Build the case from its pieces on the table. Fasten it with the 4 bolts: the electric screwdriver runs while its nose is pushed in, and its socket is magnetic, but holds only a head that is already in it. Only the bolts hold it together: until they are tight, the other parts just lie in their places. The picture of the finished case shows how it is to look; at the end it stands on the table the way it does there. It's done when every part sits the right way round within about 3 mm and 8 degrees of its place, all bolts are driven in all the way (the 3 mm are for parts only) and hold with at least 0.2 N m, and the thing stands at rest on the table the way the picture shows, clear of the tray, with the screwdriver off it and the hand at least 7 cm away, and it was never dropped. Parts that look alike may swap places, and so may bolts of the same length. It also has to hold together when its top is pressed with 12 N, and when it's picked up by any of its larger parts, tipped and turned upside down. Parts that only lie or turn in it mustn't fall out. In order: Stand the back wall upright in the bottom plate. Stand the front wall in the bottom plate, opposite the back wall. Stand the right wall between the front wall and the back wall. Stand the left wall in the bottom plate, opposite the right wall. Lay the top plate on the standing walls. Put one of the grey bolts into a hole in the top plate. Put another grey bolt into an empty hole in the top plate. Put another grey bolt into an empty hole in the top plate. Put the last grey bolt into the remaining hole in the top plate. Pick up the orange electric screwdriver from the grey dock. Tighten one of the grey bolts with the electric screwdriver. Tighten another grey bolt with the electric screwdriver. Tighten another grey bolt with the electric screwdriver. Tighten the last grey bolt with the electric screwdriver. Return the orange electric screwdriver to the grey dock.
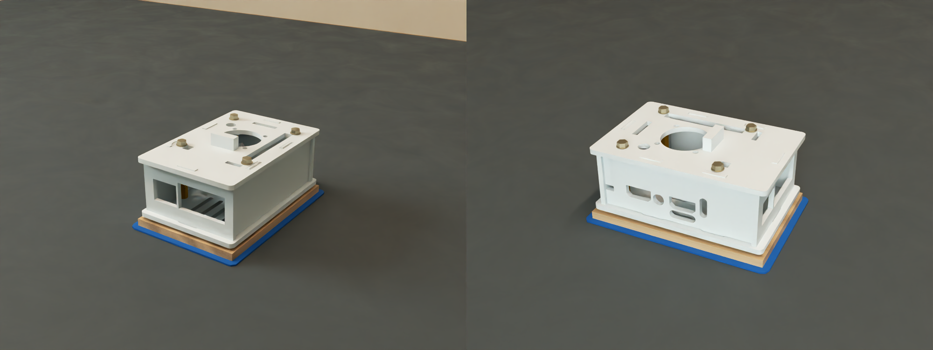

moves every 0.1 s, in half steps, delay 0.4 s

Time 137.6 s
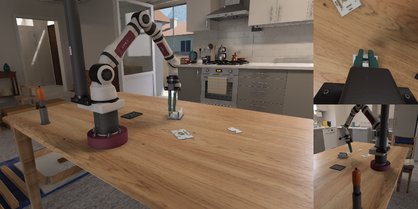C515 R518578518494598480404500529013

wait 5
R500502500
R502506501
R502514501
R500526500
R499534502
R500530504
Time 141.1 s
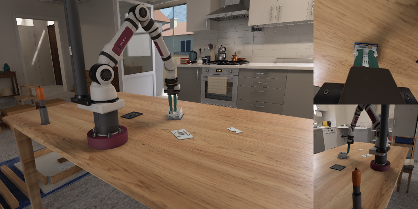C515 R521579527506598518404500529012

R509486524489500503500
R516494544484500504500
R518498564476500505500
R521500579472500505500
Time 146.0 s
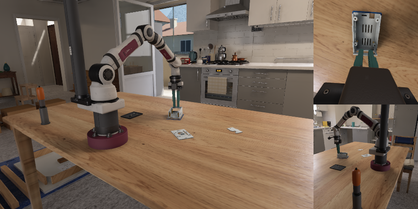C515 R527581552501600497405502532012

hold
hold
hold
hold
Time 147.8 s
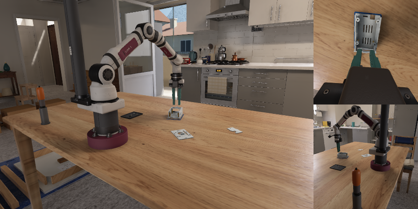C515 R527577551499600499405500530020

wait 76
R500498500
R501490498
R502482497500498500500
R506482494500494500500
R514484487500488500500
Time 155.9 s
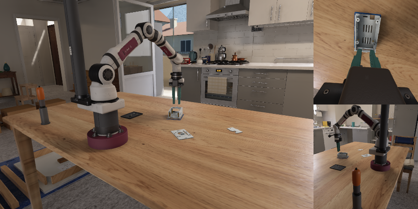C515 R527576551499600499405499530020

R527488477501476498500
R540492463502464497504
R553496452500450496500
R560498445500444496508
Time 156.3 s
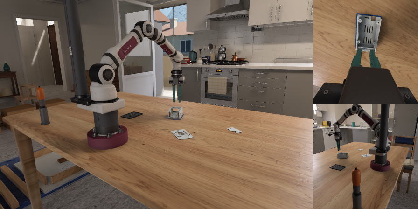C515 R528573550499600499404500527020

R551498451500450496500
R540498463500462496503
R529500473499472495500
R526502476498476496506
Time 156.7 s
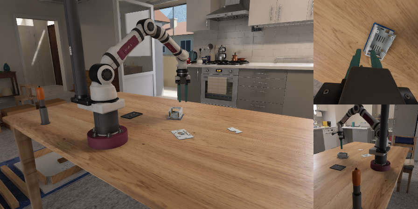C515 R538571542502600500400502498028

R532504468499468497500
R543504458500460496500
R543504458499460495500
R537504464499464495500
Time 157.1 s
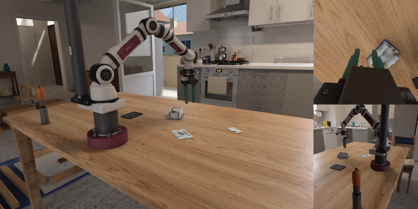C515 R546571535505600501404505471037

R529504473498472496500
R526502478498476496504
R535504472499468495500
R543508462499460495500
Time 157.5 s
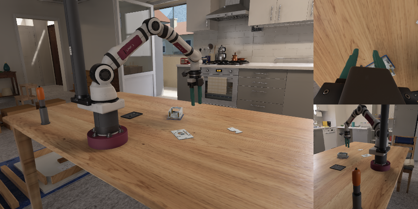C515 R554572527507600502416507447037

R545508459499460495497
R540508463497464494500
R529506473498474496500
R525506477498478496500
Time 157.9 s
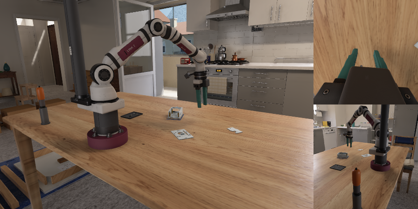C515 R561573521509600503430508429041

R534508469497470494500
R545510459497460494500
R545512459496458495500
R539512465497464494500
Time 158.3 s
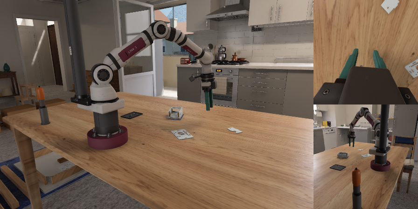C515 R568574515511599504449509415038

R529510473497474494500
R526508476496478495500
R536510470496470495500
R548514456495460493500
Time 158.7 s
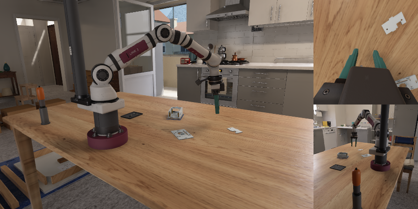C515 R576577507513599505475508404038

R556522447493452492500
R560526445493448492500
R553522452493456492500
R539520465495468493500
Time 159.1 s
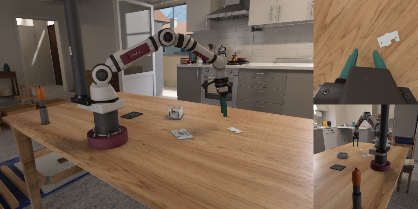C515 R583579501515599506496506400038

R524524479497480494500
R514530487498488496500
R508534493
R504534498
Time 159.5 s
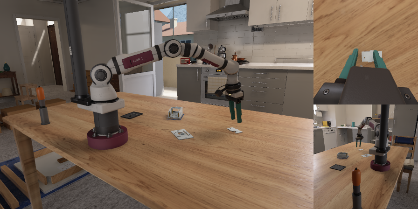C515 R594583491518598507529501404038

R496524500
R488514497
R481504493
R472502488
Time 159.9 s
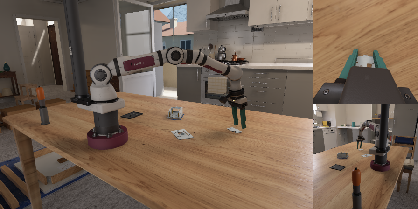C515 R596590488519598507536500407038

R466502487
R466504487
R466504487
R467504485
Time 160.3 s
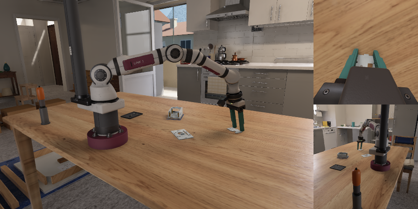C515 R594592487520598507536499407038

R467502485
R467502485
R469502486
R472500488
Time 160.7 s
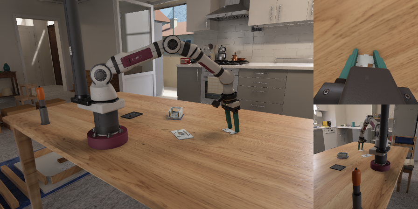C515 R587592485521598508536500407038

R482498492
R491492495
R500484500
R503480502500500500500
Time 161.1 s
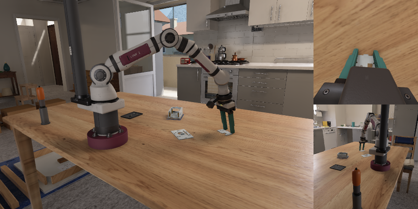C515 R581592482520598508536500407038

hold
hold
hold
hold
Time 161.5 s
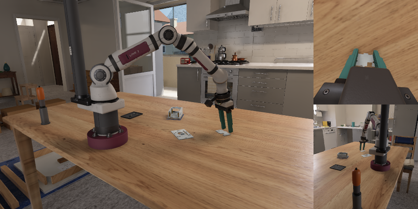C515 R579590482520598507536499407038

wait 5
R500496500
R500488500
R500482500499500502509
R499480502499500506500
R497480501496500511528
